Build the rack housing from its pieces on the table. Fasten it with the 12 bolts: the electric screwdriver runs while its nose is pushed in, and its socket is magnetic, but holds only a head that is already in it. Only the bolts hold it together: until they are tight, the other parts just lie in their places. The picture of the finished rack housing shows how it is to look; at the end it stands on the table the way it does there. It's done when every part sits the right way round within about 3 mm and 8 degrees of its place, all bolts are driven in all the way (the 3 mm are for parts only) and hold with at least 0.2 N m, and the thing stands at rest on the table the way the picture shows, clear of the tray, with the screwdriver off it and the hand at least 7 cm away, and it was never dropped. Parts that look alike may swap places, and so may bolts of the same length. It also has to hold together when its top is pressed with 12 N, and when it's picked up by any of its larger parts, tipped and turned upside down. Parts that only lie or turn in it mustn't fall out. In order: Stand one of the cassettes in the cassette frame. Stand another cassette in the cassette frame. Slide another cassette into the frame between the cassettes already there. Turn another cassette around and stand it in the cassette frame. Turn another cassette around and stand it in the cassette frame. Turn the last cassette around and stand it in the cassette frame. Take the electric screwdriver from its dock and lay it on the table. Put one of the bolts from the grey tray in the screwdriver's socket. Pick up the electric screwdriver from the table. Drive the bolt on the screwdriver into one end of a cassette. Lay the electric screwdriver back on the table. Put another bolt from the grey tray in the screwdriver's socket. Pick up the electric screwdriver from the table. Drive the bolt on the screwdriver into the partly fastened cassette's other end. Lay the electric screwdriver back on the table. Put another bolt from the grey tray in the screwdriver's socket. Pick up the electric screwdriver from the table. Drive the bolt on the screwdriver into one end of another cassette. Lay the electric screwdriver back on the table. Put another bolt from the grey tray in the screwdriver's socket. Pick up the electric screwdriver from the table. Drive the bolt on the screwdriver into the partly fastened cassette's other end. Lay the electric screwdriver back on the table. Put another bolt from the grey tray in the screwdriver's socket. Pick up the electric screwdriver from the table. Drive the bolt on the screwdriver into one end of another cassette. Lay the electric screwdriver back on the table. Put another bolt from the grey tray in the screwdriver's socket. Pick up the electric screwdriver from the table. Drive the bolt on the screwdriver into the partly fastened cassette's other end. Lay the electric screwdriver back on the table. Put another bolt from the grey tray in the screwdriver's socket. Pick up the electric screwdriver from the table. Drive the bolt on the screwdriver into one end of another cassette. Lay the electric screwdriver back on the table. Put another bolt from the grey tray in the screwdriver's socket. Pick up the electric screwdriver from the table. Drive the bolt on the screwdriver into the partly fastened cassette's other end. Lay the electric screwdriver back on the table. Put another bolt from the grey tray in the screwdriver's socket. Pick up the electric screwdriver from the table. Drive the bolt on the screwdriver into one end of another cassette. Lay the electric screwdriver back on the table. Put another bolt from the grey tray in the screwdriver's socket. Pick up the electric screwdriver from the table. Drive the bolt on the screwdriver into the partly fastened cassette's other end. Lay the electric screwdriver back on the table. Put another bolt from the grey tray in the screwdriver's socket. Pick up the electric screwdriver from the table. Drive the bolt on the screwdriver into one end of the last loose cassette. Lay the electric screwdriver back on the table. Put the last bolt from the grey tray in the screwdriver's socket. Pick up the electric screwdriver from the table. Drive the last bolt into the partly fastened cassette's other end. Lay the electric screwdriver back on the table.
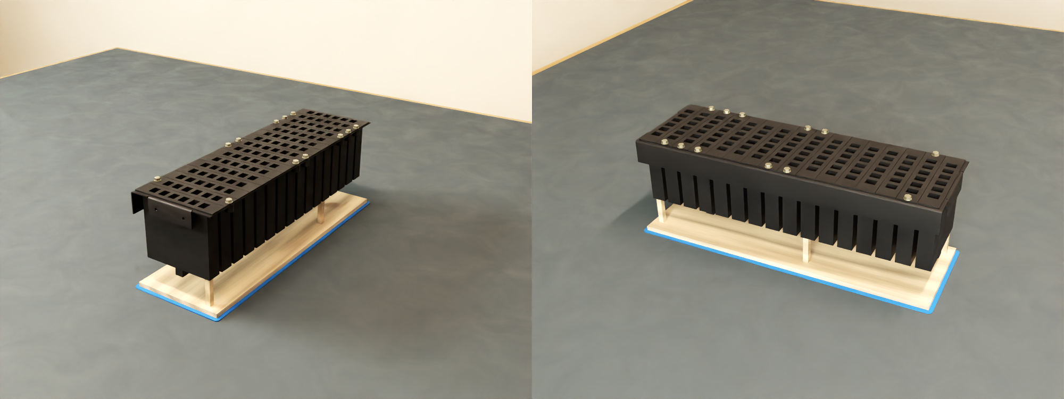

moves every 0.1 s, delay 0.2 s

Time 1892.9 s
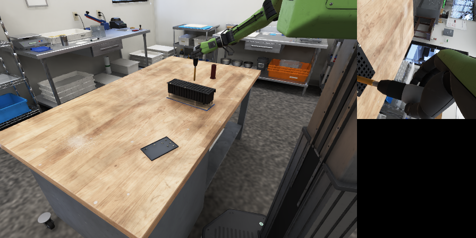C533 R526578551439547564427500431028t516525624i524569625m506567625r490543555e601513486

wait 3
R500500499500500499500
R501500498500500497500
R501501497500500496500
R501502498500501497500
R501502498
